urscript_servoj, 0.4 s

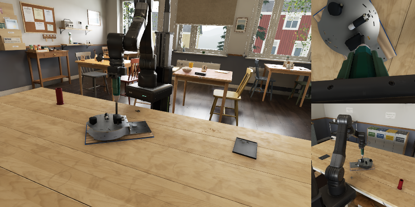R joints -27 41 77 -1 63 -88, 574 182 970, 0 -1 -100, -91 -41 0, 31. Torso joints 463. Base. Camera 1214 813 1227, -80 -50 -34, -55 84 5
servoj([-0.4639, 0.7075, 1.3374, -0.0093, 1.0948, -1.5283])
rq_move(183)
set_torso([0.463])
set_base([0.000, 0.000, 0.0000])

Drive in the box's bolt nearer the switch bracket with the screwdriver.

servoj([-0.4631, 0.7135, 1.3372, -0.0092, 1.0915, -1.5285])
rq_move(206)
